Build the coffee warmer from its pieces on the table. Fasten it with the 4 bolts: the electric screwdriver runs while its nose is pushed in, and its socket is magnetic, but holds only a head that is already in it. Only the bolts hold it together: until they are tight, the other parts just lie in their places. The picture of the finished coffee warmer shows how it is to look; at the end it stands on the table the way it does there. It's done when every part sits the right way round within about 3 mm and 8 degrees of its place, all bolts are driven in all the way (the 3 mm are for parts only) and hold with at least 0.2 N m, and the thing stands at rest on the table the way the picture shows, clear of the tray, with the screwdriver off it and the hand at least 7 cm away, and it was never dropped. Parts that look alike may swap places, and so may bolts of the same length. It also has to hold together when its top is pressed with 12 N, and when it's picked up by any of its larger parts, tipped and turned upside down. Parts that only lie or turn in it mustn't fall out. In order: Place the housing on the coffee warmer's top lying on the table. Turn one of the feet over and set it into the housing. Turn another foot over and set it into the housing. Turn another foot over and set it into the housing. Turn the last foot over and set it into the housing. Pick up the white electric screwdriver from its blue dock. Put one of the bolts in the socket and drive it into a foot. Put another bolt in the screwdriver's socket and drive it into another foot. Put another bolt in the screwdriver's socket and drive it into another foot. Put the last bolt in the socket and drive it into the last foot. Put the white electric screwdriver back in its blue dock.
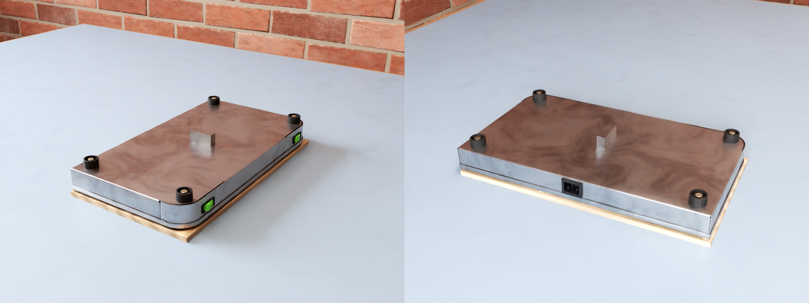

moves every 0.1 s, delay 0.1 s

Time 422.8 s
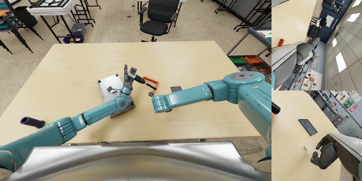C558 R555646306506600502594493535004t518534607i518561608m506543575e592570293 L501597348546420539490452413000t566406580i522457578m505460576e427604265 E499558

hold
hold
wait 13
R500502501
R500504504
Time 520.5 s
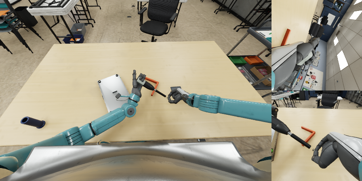C557 R550630319441580503527516595000t518539606i519551608m507545562e630557261 L513594340547421539489451414000t566406580i521461576m505463573e435606257 E499558

R498499500513506496500e496512499
R498499500512506496500t501508495
R498498500512506496500
R498499500511505496500
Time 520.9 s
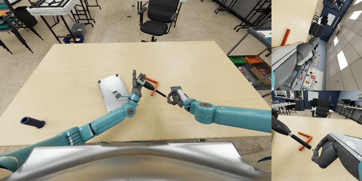C558 R551633317447582523537497593000t518539606i519551608m507545562e628565255 L514597337548421538488451414000t566406580i521461576m505463573e435609256 E499558

R499499500508504497500
R499499500505503498500
hold
hold
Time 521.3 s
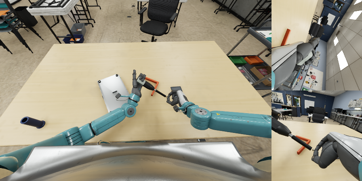C558 R551632317452581535542486590000t518538606i519551608m507545562e626570255 L514597337548421538488451414000t566406580i521461576m505463573e435609256 E499558

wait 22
R499500500
R498500501
R498500501
hold
